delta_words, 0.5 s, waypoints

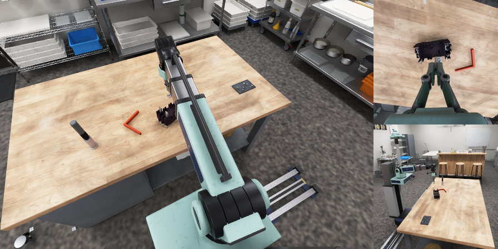R -85 622 663, 1 100 1, -75 1 -66, 4. Base. Camera 899, 0 82 58, 100 0 0

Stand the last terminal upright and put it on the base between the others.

R left 53 down 26 near 11 ccw 5 close 4
